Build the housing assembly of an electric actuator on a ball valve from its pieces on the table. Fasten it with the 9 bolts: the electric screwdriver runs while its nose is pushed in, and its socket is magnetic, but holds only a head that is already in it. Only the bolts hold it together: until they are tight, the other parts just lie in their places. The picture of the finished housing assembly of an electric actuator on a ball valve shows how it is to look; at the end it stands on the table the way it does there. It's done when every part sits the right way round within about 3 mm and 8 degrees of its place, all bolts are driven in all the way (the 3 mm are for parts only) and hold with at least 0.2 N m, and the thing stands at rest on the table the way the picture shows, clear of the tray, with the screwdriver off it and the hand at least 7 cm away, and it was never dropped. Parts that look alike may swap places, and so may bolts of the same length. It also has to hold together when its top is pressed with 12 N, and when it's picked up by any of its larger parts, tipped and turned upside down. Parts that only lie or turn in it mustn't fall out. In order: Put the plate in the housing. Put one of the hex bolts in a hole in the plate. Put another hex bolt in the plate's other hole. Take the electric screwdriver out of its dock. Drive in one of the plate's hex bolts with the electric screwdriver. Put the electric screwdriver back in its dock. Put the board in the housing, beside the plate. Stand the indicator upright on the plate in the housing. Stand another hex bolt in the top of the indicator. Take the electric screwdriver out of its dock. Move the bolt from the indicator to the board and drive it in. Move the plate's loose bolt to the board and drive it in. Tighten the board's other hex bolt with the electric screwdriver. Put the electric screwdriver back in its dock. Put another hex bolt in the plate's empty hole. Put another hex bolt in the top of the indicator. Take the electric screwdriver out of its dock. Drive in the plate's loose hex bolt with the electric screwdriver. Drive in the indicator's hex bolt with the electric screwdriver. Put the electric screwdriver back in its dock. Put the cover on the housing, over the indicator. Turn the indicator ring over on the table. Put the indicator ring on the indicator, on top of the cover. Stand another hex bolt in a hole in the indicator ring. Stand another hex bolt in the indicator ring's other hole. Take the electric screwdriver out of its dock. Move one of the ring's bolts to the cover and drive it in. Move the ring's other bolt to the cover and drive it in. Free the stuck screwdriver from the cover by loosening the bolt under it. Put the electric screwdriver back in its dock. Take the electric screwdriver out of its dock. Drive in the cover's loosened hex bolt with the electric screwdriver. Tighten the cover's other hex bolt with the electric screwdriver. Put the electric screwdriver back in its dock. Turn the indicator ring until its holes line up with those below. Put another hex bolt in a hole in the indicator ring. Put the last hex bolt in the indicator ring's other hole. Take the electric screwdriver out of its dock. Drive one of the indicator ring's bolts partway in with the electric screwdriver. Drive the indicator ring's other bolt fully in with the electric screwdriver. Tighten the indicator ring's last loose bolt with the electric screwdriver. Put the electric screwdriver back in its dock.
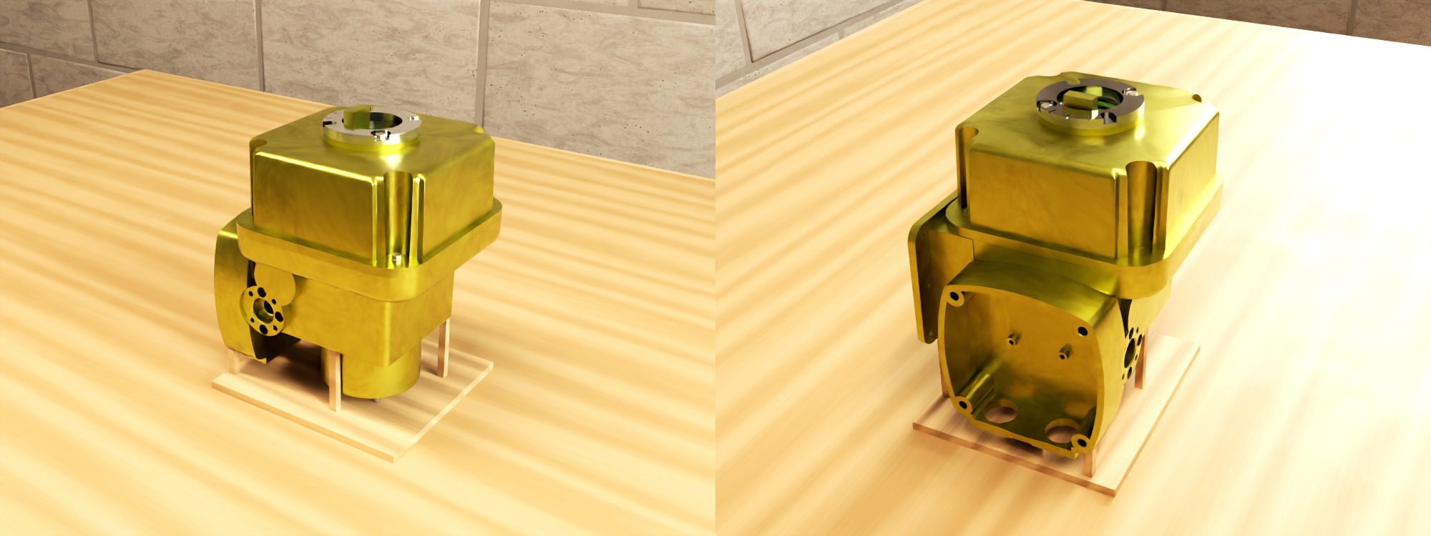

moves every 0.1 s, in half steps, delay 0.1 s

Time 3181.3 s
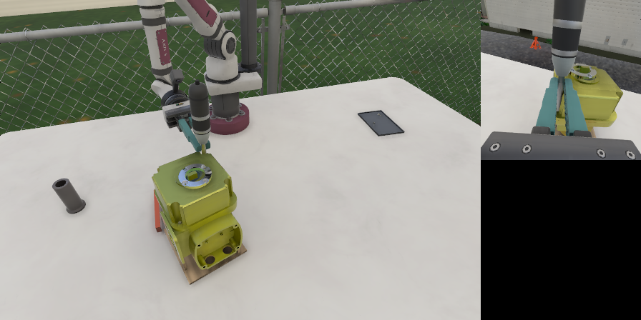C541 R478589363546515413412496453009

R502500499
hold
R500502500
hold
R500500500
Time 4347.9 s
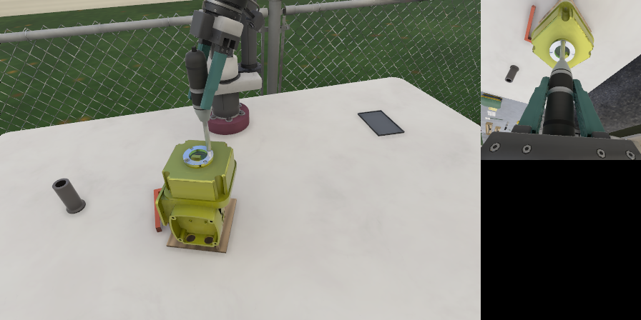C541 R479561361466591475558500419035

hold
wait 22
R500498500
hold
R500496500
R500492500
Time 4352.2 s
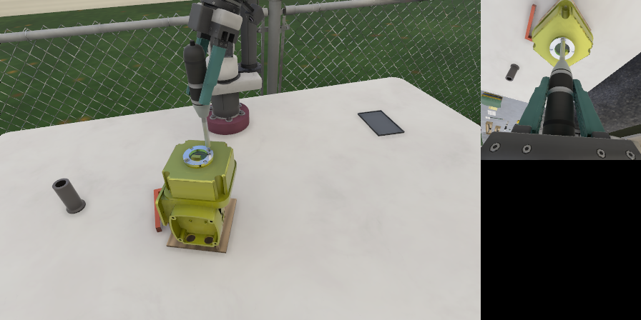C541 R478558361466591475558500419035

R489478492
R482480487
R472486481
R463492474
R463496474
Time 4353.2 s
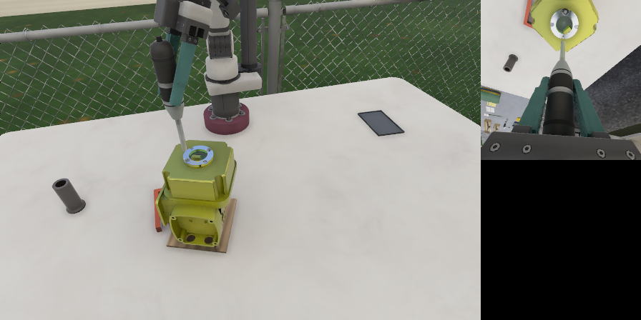C541 R468554353466591475558500419035

R500498500
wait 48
R500500500
R500502500
R500506500
R500508500
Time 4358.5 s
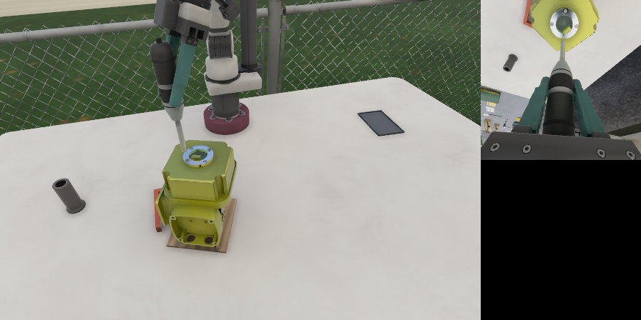C541 R468555353466591475558500419035

R499510503
R501510502
R501508502
R500508500
R500504500
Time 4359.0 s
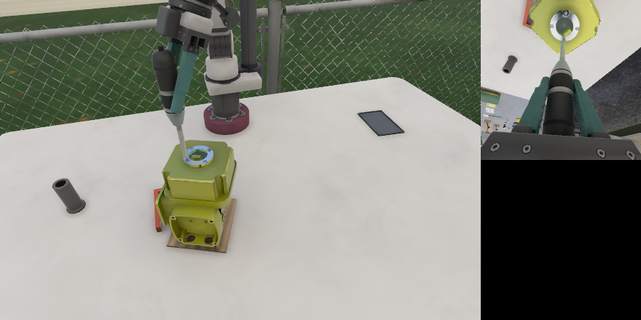C541 R468558353466591475558500419035

R502504499
hold
R500502500
hold
hold
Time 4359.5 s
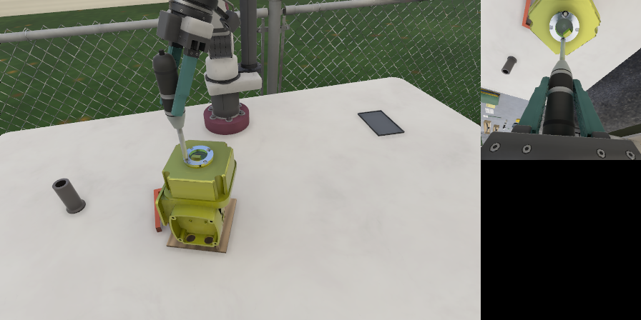C541 R468559353466591475558500419035

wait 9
R500500500
hold
R500502500
hold
R501502502
hold
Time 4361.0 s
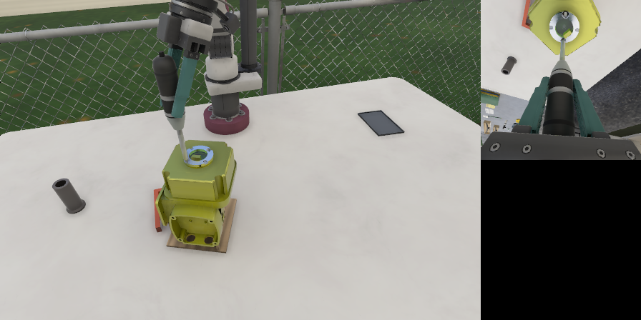C541 R468560353466591475558500419035

R500502500
hold
R500504500
hold
R498504501
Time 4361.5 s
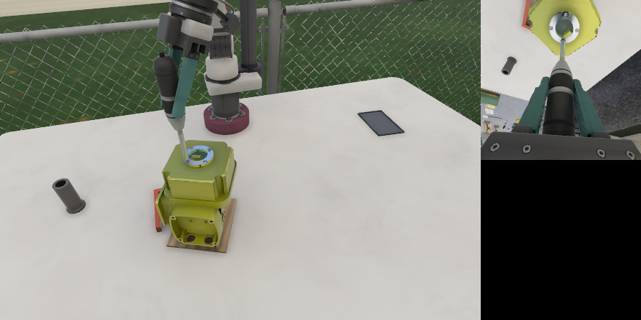C541 R468560353466591475558500419035

hold
hold
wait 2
R499504498
hold
hold
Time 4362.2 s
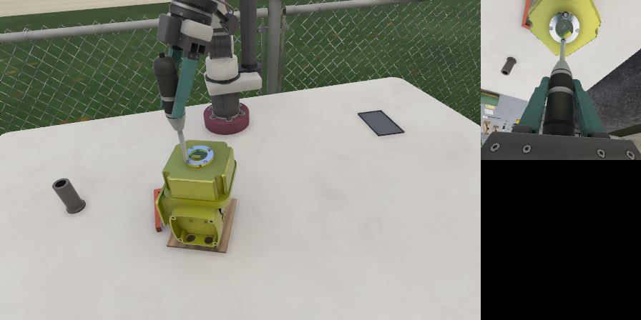C541 R468560353466591475558500419035

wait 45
R498504501
hold
hold
R500504500
R502506499
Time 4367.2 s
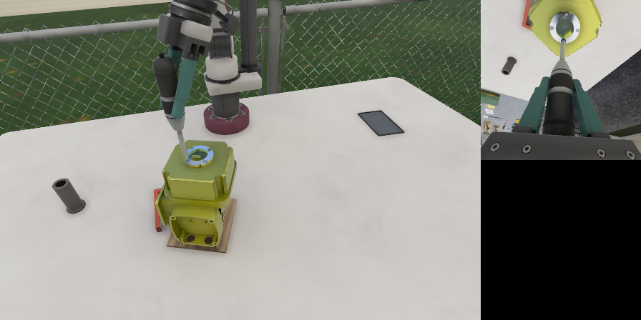C541 R467560353466591475558500419035

hold
hold
hold
hold
hold
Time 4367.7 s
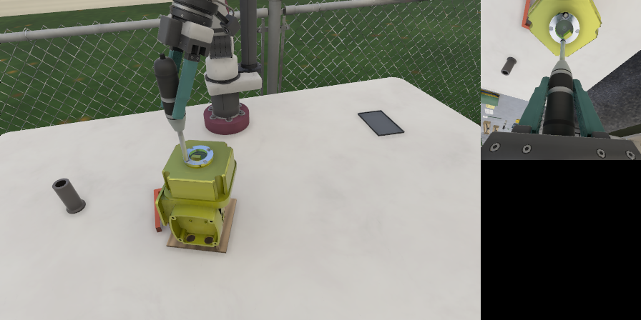C541 R468560353466591475558500419035

hold
hold
hold
hold
hold
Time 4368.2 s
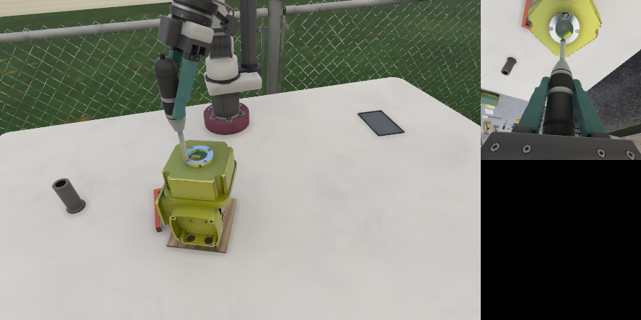C541 R468560353466591475558500419035

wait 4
R500504500
R500506500
hold
R500506500
hold
hold
hold
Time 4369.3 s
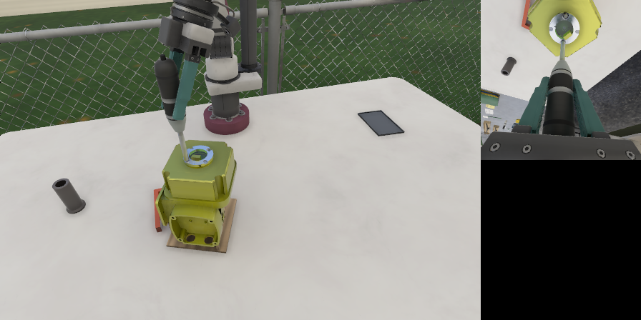C541 R468561353466591475558500419035

R500506500
hold
hold
hold
R499506498
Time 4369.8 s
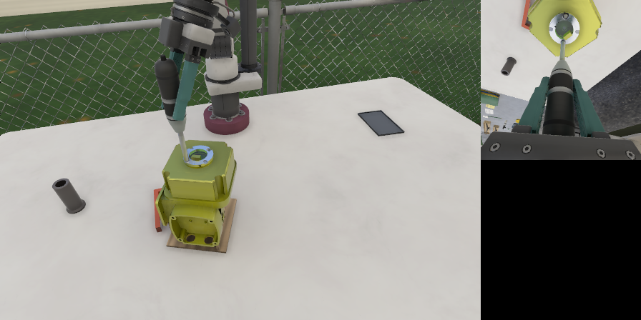C541 R468561353466591475558500419035

hold
hold
hold
hold
hold
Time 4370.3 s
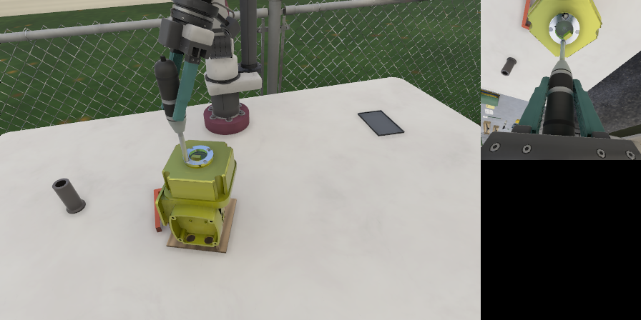C541 R468561353466591475558500419035

hold
hold
hold
hold
hold
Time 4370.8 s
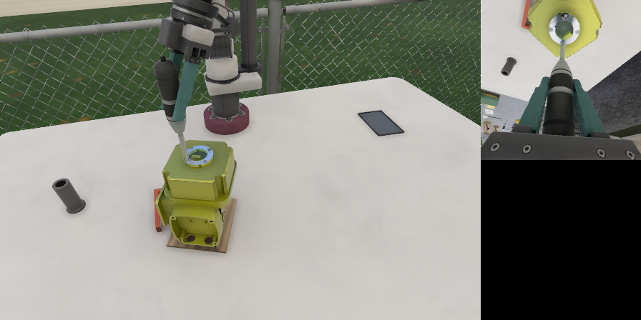C541 R468561353466591475558500419035

hold
hold
hold
hold
hold
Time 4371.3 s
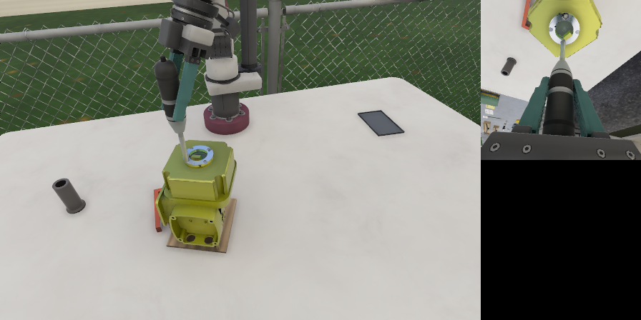C541 R468561353466591475558500419035

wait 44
R500504500
hold
R500506500
hold
hold
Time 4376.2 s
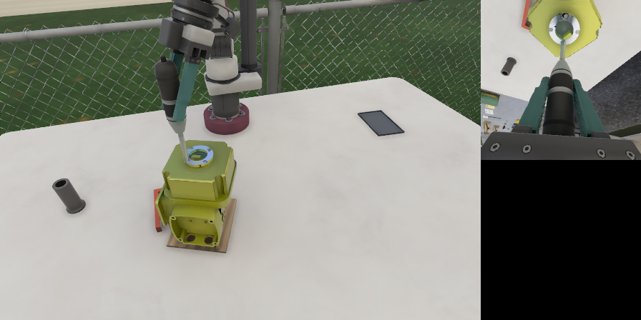C541 R468562353466591475558500419035

hold
hold
hold
hold
hold
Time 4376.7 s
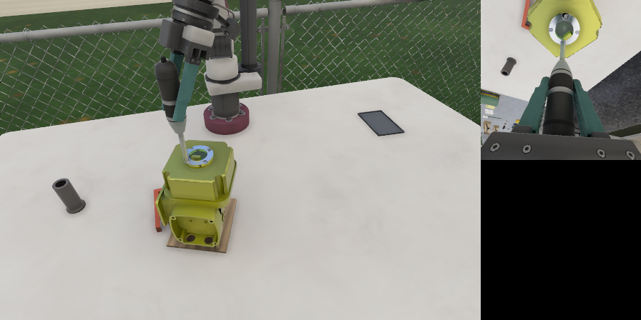C541 R468562353466591475558500419035

R500506500
hold
hold
hold
R498506501
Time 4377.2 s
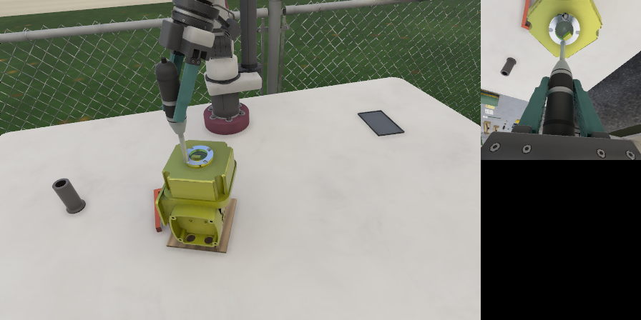C541 R468562353466591475558500419035

hold
hold
hold
hold
R500506500
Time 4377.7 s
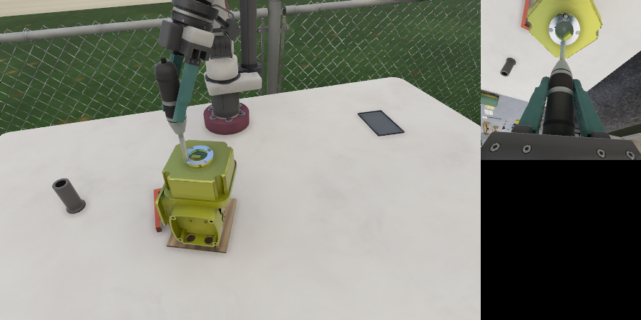C541 R468562353466591475558500419035

hold
hold
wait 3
R497508499
hold
hold
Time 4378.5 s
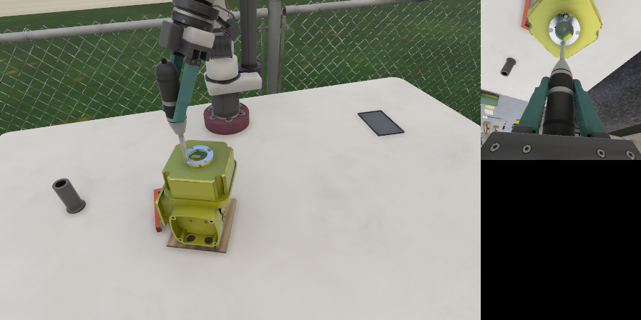C541 R468562353466591475558500419035

hold
hold
hold
hold
hold
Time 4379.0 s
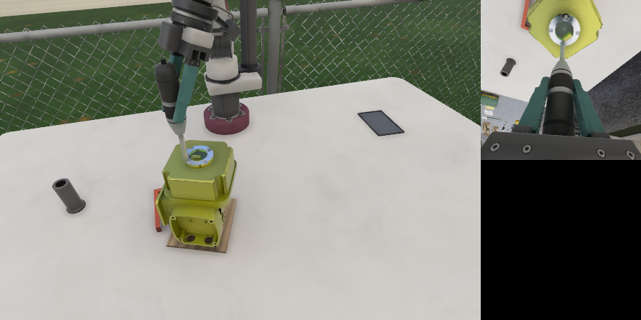C541 R468562353466591475558500419035

hold
hold
hold
hold
hold
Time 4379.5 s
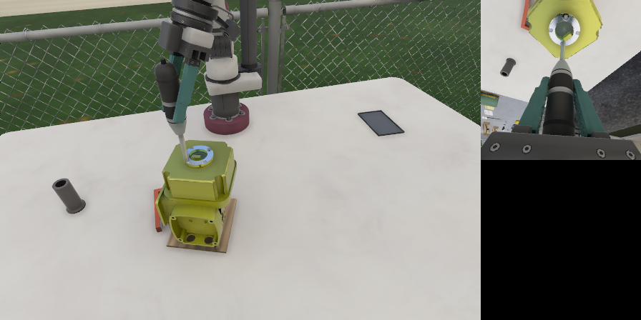C541 R468562353466591475558500419035

R500504500
R500502500
R497500499
R497500499
R499498498
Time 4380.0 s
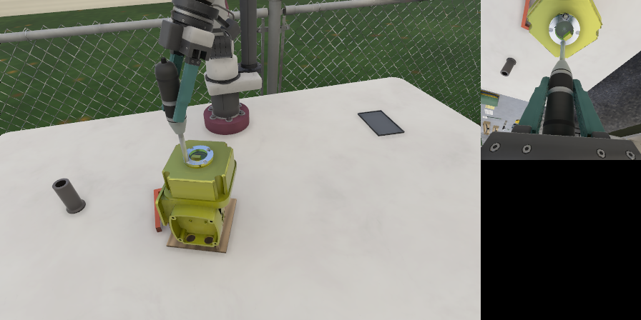C541 R468562353466591475558500419035

R500498500
hold
hold
hold
hold
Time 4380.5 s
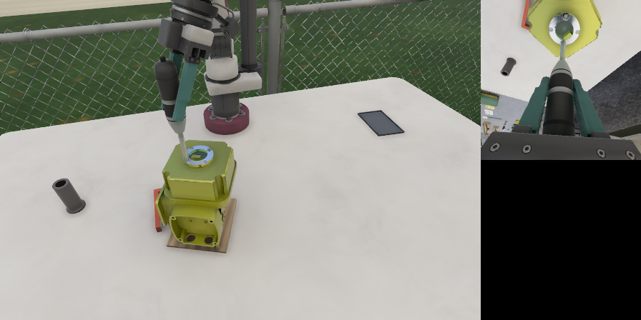C541 R468561353466591475558500419035

hold
hold
hold
R500498500
R500496500
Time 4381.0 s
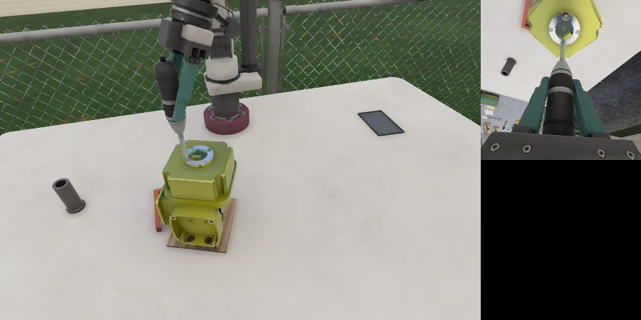C541 R468561353466591475558500419035

R500494500
R500492500
R500490500
R500490500
hold
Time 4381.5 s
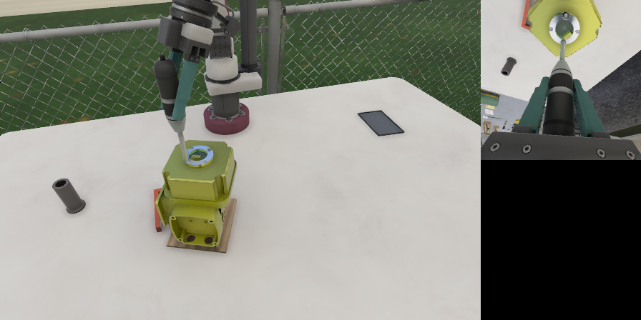C541 R468560353466591475558500419035

R500496500
hold
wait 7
R501496502
R500494500
R500492500
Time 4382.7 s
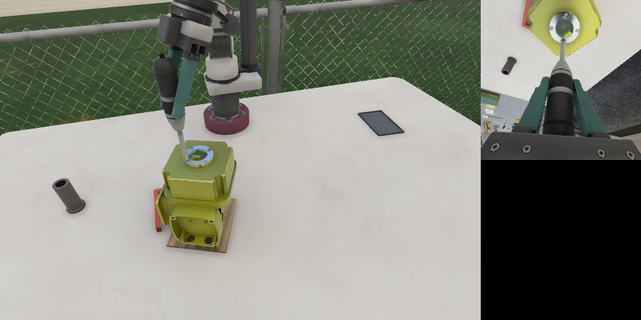C541 R468560353466591475558500419035

R500486500
R500482500
R501480502
R501482502
R501488502
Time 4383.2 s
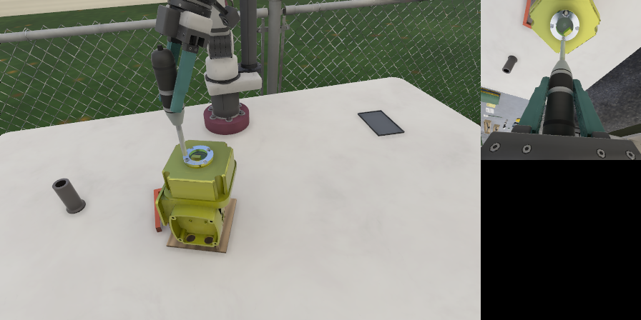C541 R468556353466591475558500419035

R500492500
hold
hold
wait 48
R504496503
R508496507
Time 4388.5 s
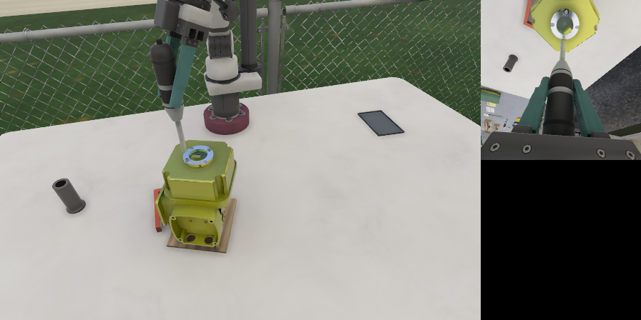C541 R468555353466591475558500419035

R518496513
R526496518
R531496524
R535496527
R531498524
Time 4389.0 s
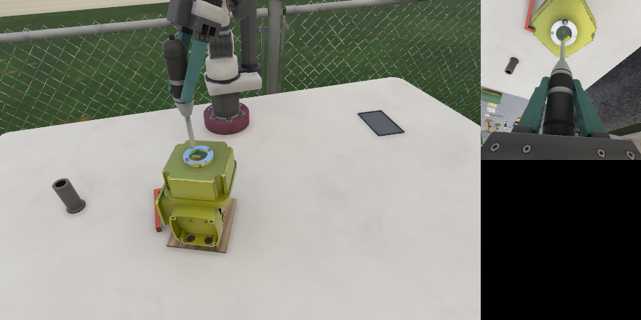C541 R474554358465590475558500419035

R527502520
R517502511
R509502504
hold
hold
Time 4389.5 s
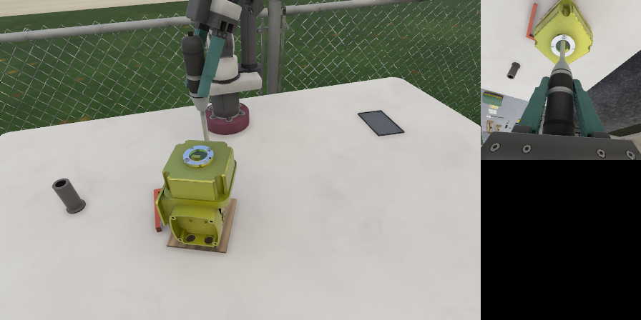C541 R478555361466591475558500419035

hold
hold
R501498502
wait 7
R500500500
R500504500
R500508500
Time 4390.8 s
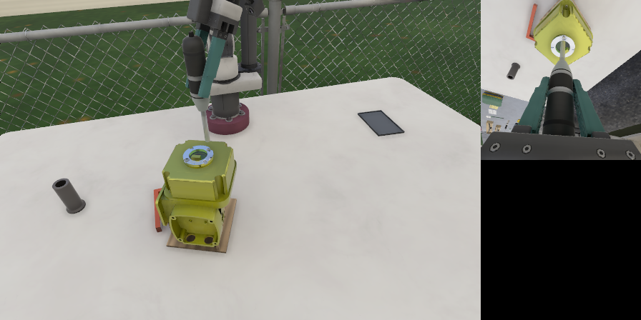C541 R478556361466591475558500419035

R500510500
R500510500
R499508498
R502506499
R502506499
